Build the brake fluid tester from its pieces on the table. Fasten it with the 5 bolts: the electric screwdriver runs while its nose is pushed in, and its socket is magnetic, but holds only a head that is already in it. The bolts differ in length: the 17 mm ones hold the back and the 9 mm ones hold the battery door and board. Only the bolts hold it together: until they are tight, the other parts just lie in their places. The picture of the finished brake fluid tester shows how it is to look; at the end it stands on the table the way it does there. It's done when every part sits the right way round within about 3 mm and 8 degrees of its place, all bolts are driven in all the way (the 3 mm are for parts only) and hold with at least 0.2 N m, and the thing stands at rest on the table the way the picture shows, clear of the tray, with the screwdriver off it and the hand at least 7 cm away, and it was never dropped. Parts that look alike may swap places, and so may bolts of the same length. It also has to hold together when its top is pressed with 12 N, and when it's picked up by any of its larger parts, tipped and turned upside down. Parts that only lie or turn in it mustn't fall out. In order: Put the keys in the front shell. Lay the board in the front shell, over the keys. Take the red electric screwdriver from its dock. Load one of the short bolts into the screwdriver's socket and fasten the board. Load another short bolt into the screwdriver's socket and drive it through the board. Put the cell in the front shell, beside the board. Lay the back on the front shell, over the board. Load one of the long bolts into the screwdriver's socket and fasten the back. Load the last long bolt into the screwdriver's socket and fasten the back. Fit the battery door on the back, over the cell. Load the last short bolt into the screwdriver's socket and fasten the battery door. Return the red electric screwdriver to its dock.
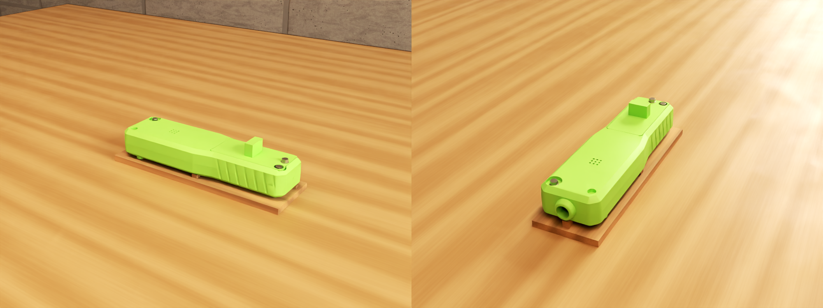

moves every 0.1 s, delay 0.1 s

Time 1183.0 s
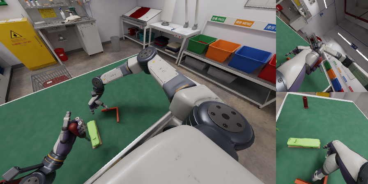C548 R433644333531590470405528485070t515488623i515604624m506543574r490540566l479539559e514557350 L447595291587485547548503413000t566404578i521458584m505464577r489467571l471453578e415622166 E461548

hold
hold
hold
hold
hold
hold
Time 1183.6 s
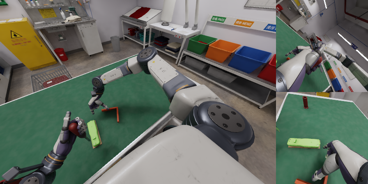C548 R433644333531590470405528485070t515488623i515604624m506543574r490540566l479539559e514557350 L447595291587485547548503413000t566404578i521458584m505464577r489467571l471453578e415622166 E461548

hold
hold
hold
hold
hold
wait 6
